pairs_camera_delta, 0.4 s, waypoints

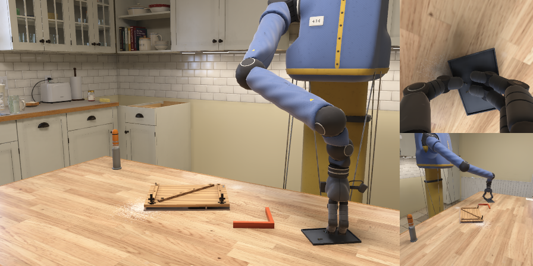R 421 303 1131, 1 98 19, -22 18 -96, 12, tips 0 -18 159, 15 17 160, -15 16 160. Base. Camera 523, 0 -98 -19

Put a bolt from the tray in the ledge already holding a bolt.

position x=-2 y=+1 z=-1 grip=-1 thumb thumb_x=+0 thumb_y=+0 thumb_z=+0 index index_x=+0 index_y=+0 index_z=+0 middle middle_x=+0 middle_y=+0 middle_z=+0 | base forward=+0 left=+0 turn_left=+0.0
